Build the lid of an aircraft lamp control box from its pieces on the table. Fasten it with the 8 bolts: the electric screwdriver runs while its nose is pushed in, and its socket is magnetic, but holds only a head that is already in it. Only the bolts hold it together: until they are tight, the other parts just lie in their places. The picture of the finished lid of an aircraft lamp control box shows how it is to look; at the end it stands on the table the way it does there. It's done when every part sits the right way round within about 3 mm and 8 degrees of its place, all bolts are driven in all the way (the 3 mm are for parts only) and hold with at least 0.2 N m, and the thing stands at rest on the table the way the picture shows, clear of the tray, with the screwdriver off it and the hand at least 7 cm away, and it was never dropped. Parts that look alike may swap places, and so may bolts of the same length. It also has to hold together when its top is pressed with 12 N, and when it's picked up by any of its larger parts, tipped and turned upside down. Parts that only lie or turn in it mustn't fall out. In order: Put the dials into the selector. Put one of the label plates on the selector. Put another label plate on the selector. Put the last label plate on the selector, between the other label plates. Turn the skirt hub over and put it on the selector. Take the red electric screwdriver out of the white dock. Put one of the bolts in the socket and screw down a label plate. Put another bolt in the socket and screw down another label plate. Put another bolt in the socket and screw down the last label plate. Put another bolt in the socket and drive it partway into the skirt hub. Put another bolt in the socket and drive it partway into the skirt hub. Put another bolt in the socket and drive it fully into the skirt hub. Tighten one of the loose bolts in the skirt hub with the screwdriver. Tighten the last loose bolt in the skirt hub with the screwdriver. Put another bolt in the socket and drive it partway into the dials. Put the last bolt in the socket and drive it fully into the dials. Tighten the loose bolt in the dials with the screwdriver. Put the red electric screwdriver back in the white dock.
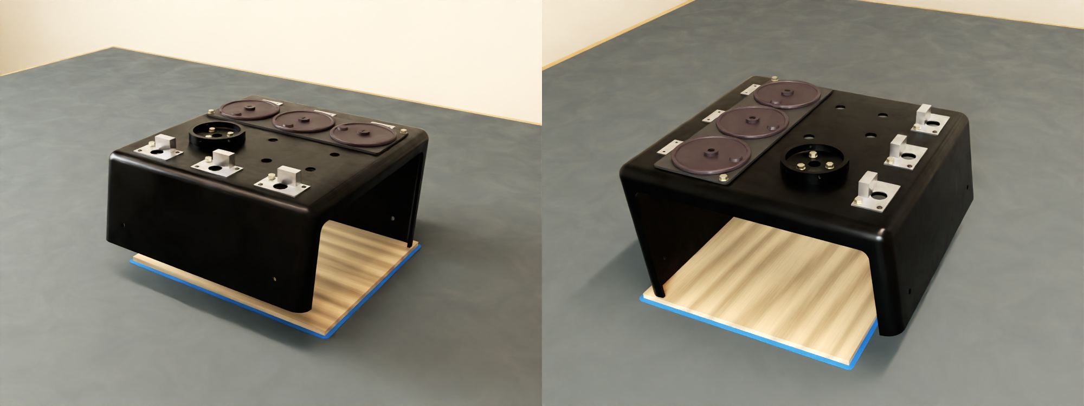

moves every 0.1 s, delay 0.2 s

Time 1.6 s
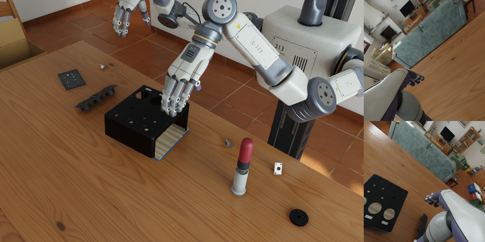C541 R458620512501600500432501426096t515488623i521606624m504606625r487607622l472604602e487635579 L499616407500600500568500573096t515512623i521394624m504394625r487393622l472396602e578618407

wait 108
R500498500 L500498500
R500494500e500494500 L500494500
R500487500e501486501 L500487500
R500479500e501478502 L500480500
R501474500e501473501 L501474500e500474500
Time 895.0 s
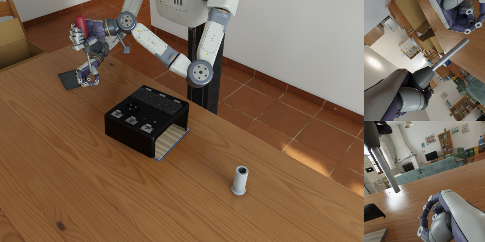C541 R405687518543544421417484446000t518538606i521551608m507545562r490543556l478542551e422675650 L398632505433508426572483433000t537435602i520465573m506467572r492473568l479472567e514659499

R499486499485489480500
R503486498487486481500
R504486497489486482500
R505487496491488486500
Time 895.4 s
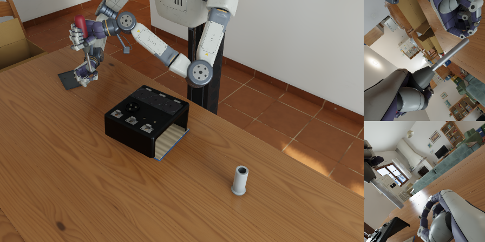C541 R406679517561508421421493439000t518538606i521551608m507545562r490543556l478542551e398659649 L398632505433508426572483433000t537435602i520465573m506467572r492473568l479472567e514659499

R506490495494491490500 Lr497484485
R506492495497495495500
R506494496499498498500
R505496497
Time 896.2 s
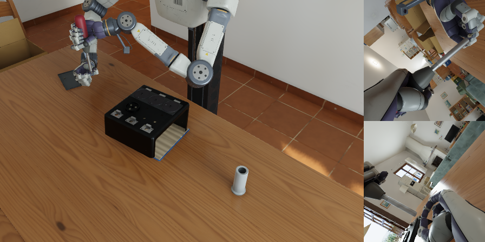C541 R410671515573483434433500426000t518538606i521550608m507545562r490543556l478542551e389651639 L398632505433508426572483433000t537435602i520465573m506467572r491473568l479472567e514659499

hold
hold
Li502493479
Lm499487485
Rt501505498
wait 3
Lm500487485
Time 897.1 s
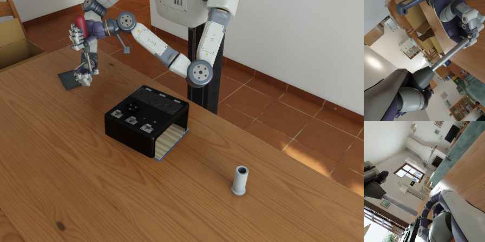C541 R410671515573483434433500426000t518539606i521551608m507545562r490543556l478542551e389651639 L398632505433508426572483433000t537435602i519465573m505467572r491472569l479472567e514659499

Ll499487478
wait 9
Rt502505498
hold
Lr499484486
hold
hold
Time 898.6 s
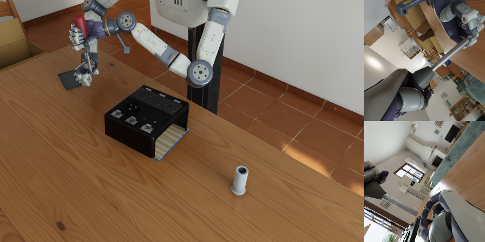C541 R410671515573483434433500426000t519539606i521551608m507545562r490543556l478542551e389651640 L398632505433508426572483433000t537435602i519465573m505467572r491472569l479472567e514659499

Lm500487485r498484486
hold
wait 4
Ri500496497
hold
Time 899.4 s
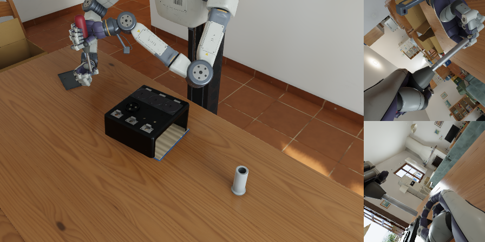C541 R410671515573483434433500426000t519539606i521551608m507545562r490543556l478542551e389651640 L398632505433508426572483433000t537435602i519465573m506467572r492471570l479472567e514659499

hold
Lr498485484
hold
Rt500504497
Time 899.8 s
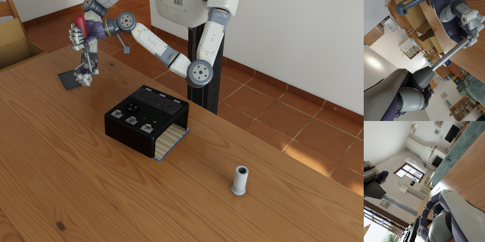C541 R410671515573483434433500426000t519539606i520551608m507545562r490543556l478542551e389651639 L398632505433508426572483433000t537435602i519465573m506467572r491471570l479472567e514659499

Ll499488479
hold
hold
R500500500500504500500i500497498 L501499500501499499500
R500500500500507500500 L502498500501497499500r498485483
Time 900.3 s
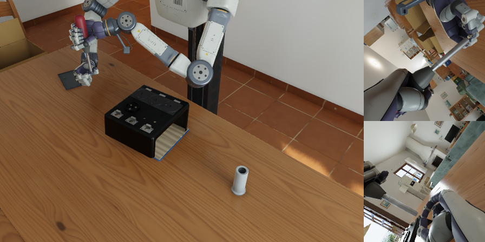C541 R410671515573483434433500426000t519538606i520550607m507545562r490543556l478542551e389651639 L398632505433508426572483433000t537435602i519465573m506467572r491471570l479472567e514659499

L502497501500495499500e495506509
L502497501500495499500
L501498501
L501499500501499500500
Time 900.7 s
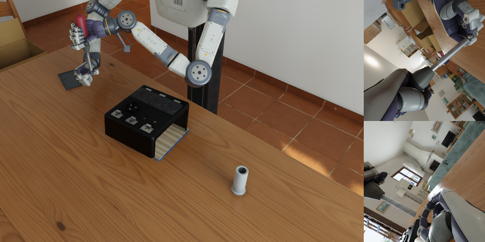C541 R410671515569483429428500430000t519538606i520551607m507545562r490543556l478542551e392654642 L398631505436508423575482436000t537435602i519465573m506467572r491472569l479472567e513660501

R501500500
hold
Rt500505497
hold
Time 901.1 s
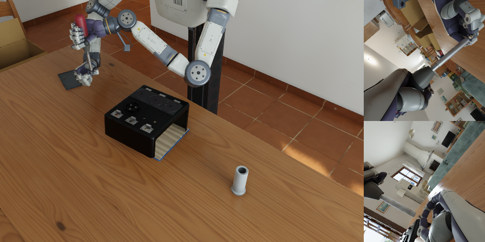C541 R410671515569483429428500430000t519538606i520551607m507545562r490543556l478542551e392654641 L399631505437508422576483437000t537435602i519465573m506467572r491472569l479472567e512661502

Lr498486483l498488479
hold
hold
hold
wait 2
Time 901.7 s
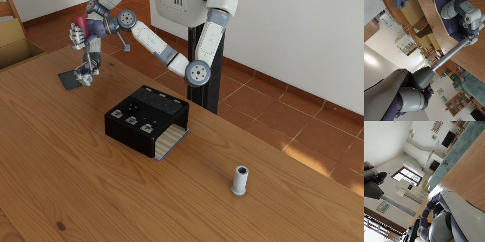C541 R410671515569483429428500430000t519539606i520551607m507545562r490543556l478542551e392654641 L399631505437508422576483437000t537435602i519465573m506467572r491472568l479472567e512661502

Ll499487479
hold
Lr498486482
hold
hold
Lm500487486
Li503493479
hold
hold
Lt498491494i502493479r498484484
hold
Lr498484485
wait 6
Lr498484485
Lt497491495
hold
Lr498484486
hold
Lm499487485
hold
hold
hold
Lt496491494i501493479
hold
hold
L500500500
L500501500
L500503500i502493479
L500503501l498488478
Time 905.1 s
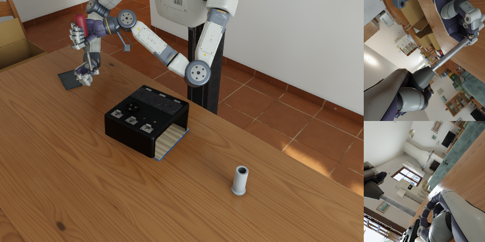C541 R410671515569483429428500430000t519539606i520551607m507545562r490543556l478542551e392654641 L399631505437508422576483437000t536435602i519465573m505467572r491472569l479472567e512661502

L500502501m500487485
L500501500
L500502500
L500502500
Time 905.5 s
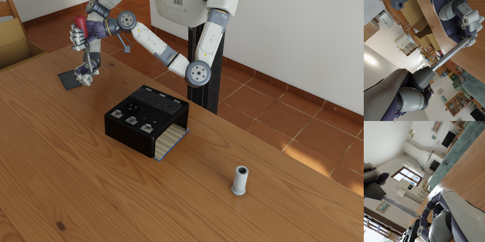C541 R410671515569483429428500430000t519539606i520551607m507545562r490543556l478542551e392654641 L399632505438508422576483437000t536435602i519465573m505467572r491472569l479472567e513661503

L500501500
L500500500l499488478
Rt500505497
L501500500
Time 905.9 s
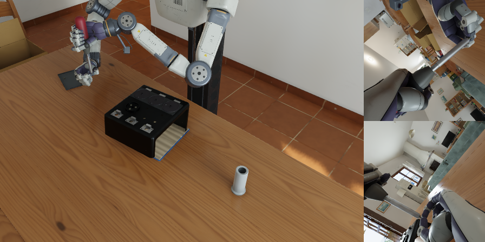C541 R410671515569483429428500430000t519539606i520551607m507545562r490543556l478542551e392654641 L398633505437508422576483437000t536435602i519465573m505467572r491472569l479472567e513662503

hold
L501500501r498484486
hold
L500500502
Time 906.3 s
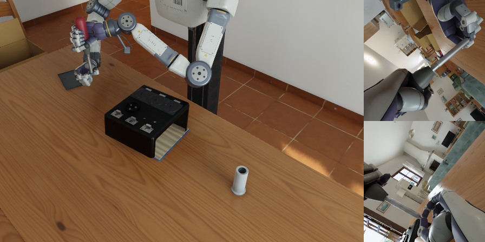C541 R410671515569483429428500430000t518539606i520551607m507545562r490543556l478542551e392654641 L399634505437508422576483437000t536435602i519465573m505467572r491472569l479472567e514662503

L499499501l499487478
L498499501
L498499500
L499499498
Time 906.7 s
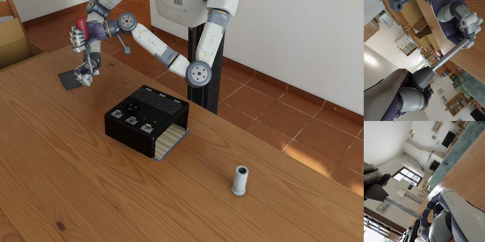C541 R410671515569483429428500430000t518539606i520551607m507545562r490543556l478542551e392654641 L398634505437508422576483437000t536435602i519465573m505467572r491471570l479472567e513662503

L501499498
L502499498t498491495
L503500500m500487485r499485484
L502500502
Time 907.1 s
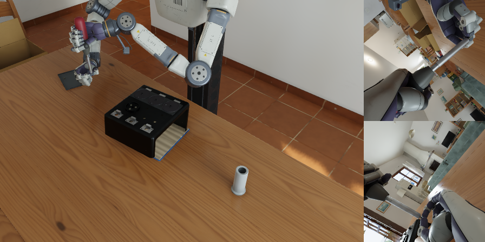C541 R410671515569483429428500430000t518539606i520551607m507545562r490543556l478542551e392654641 L398634504437508423576482437000t536435602i519465573m505467572r491471570l479472567e513661503

hold
L499499502i502493479r498485484
Lt497491494
hold
